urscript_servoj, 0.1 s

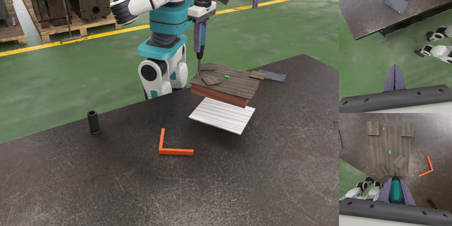R joints 64 86 -43 121 -80 109 48, 328 -399 312, -1 0 -100, -21 -98 0, 27. L joints 67 73 -54 110 -92 106 -15, 399 390 264, 0 1 -100, -76 -65 0, 2. Torso joints 408. Base. Camera 673 -1457 802, -33 73 -59, 91 41 0
servoj([1.1133, 1.4927, -0.7474, 2.1086, -1.4019, 1.9097, 0.8385]) # right
rq_move(201) # right
servoj([1.1733, 1.2825, -0.9445, 1.9213, -1.6012, 1.8441, -0.2635]) # left
rq_move(252) # left
set_torso([0.408])
set_base([0.000, 0.000, 0.0000])

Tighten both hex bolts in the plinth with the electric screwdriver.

servoj([1.0951, 1.4992, -0.7341, 2.1066, -1.4073, 1.8972, 0.3749]) # right
rq_move(255) # right
servoj([1.1740, 1.2804, -0.9448, 1.9197, -1.6019, 1.8455, -0.2633]) # left
rq_move(255) # left
set_base([0.000, 0.000, 0.0003])
